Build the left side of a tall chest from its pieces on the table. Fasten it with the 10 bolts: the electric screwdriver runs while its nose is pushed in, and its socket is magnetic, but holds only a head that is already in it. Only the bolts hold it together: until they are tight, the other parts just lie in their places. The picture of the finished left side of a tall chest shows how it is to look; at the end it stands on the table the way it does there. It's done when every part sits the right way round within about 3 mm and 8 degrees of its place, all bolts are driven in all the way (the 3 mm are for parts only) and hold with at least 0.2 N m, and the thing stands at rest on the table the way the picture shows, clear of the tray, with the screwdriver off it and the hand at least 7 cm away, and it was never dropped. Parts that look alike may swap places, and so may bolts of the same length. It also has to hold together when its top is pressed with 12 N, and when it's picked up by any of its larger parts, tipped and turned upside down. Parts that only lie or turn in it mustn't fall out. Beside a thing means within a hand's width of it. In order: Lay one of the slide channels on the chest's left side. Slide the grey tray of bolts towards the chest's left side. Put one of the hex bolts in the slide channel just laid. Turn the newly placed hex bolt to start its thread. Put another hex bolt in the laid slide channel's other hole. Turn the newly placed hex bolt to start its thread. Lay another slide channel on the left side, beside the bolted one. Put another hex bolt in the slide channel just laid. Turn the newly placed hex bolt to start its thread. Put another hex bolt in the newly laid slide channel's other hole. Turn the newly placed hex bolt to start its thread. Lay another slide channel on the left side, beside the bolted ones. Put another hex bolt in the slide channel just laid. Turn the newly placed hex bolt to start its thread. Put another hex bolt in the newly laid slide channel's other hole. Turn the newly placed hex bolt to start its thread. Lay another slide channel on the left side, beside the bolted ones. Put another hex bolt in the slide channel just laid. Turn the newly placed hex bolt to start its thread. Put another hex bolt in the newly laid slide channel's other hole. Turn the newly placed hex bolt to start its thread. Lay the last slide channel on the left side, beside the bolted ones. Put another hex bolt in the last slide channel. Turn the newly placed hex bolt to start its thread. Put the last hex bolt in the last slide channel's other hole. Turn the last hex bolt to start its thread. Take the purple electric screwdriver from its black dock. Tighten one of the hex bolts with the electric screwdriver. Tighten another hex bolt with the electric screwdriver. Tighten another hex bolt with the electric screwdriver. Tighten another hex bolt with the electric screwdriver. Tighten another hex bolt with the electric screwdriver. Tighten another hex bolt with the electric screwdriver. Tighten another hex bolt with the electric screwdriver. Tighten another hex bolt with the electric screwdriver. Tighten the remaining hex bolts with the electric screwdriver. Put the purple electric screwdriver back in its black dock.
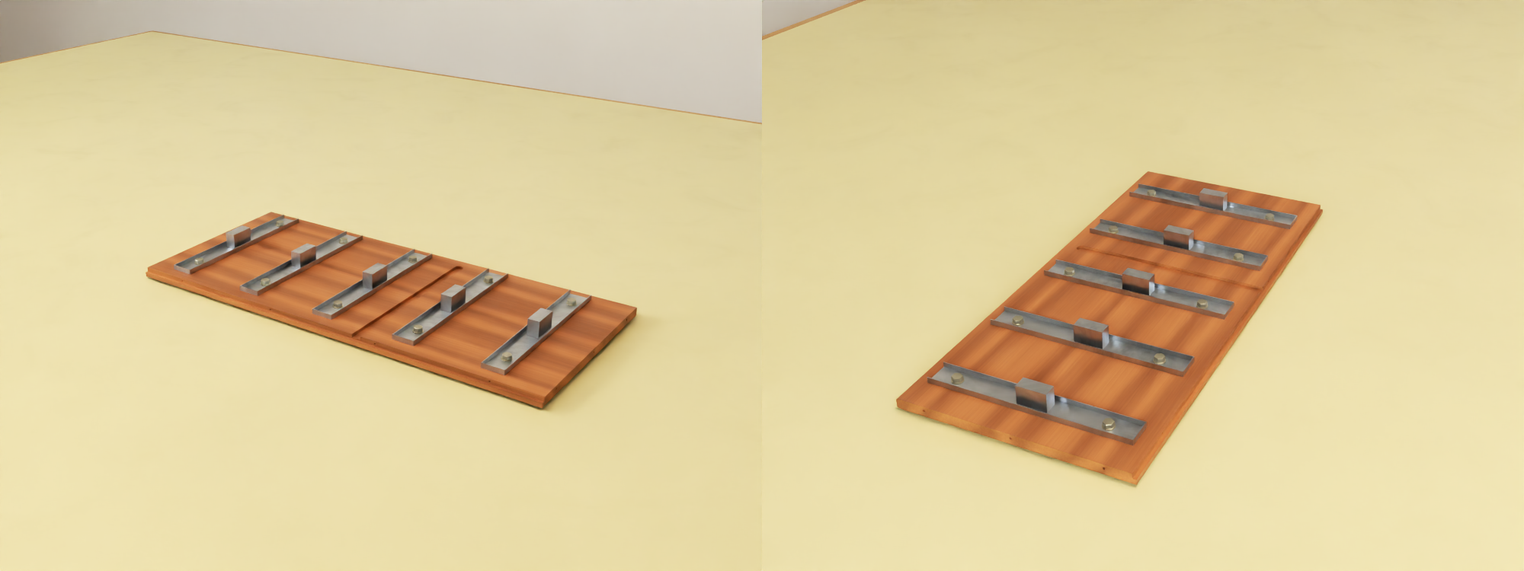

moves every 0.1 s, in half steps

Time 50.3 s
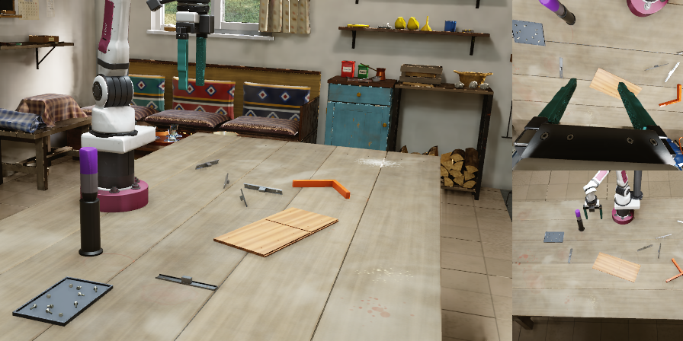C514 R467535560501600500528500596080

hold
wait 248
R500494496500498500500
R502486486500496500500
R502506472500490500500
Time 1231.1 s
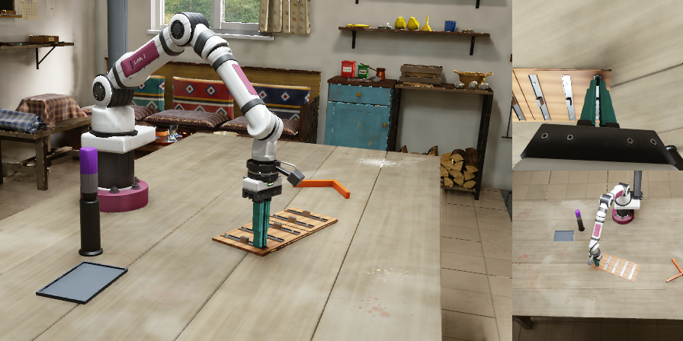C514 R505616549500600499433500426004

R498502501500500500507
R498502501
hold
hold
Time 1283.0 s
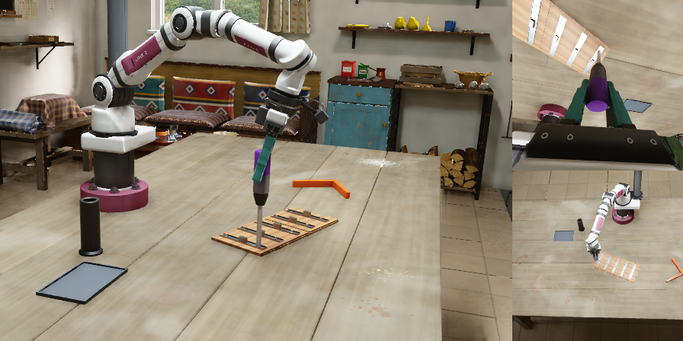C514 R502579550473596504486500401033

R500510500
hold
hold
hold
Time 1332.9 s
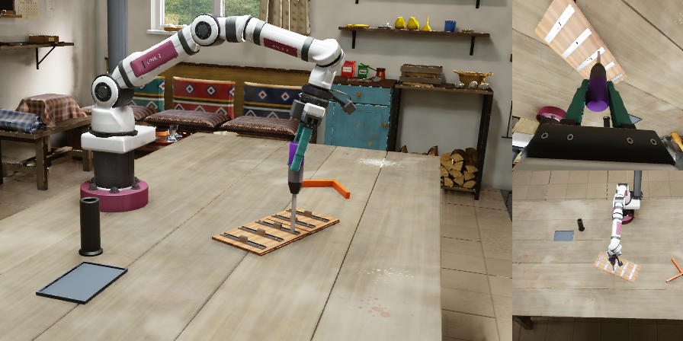C514 R521579574475597497511499401033

hold
R499510498
hold
hold
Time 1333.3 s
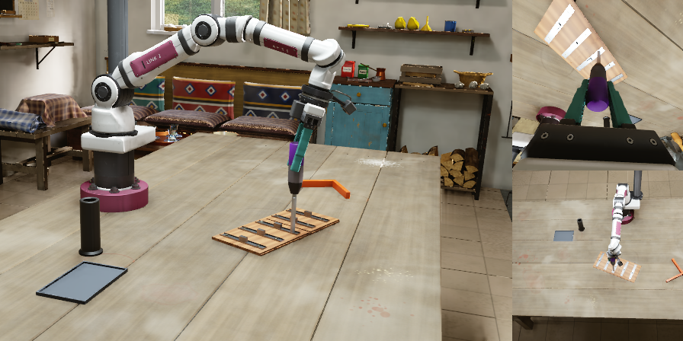C514 R521579574475597497511500401033

R498510501
hold
hold
R501510497501500502500
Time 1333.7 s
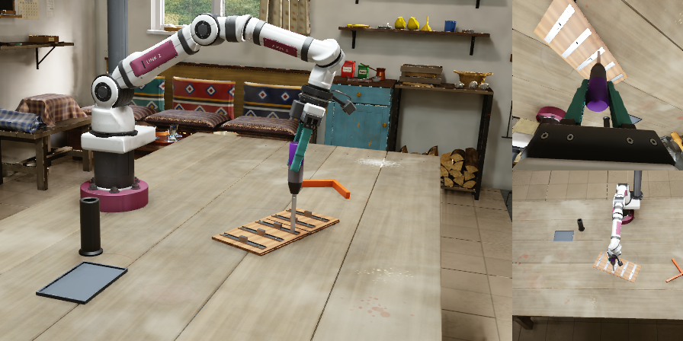C514 R521579574475597496511499401033

hold
hold
hold
hold
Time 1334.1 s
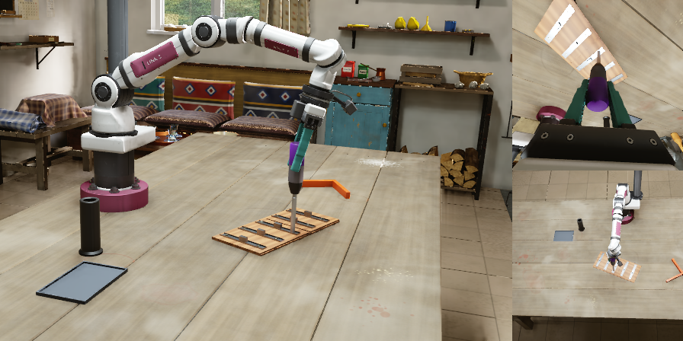C514 R521579574474597497512500401033

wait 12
R500502500
R501498502498500501500
R498500510493500499500
R496504513490500498500
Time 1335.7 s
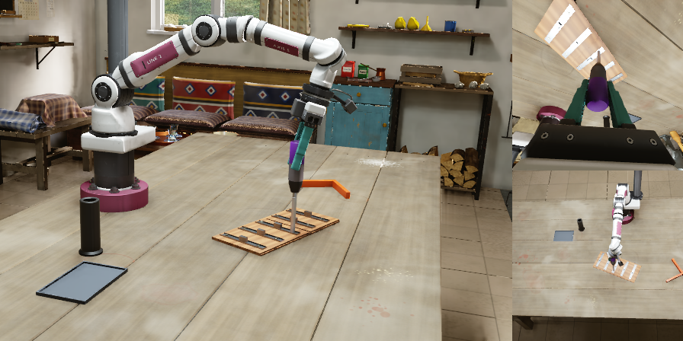C514 R521578575475597495512497401033

R495504521486500498500
R496504527481500498500
R494502528481500498500
R494502528481500498500
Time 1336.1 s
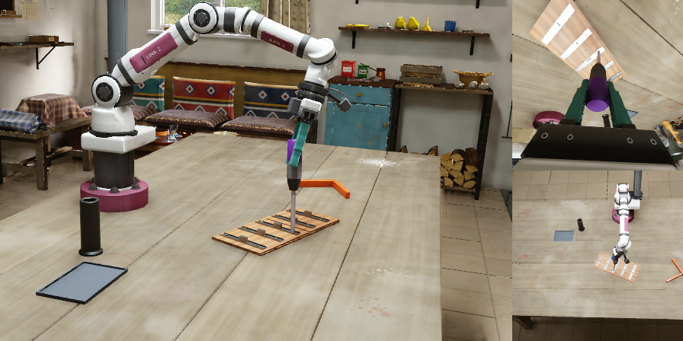C514 R520579580477595481512484402033

R496504531479502499500
R496504531479502499500
R495504530481500498500
R497502529484500499500
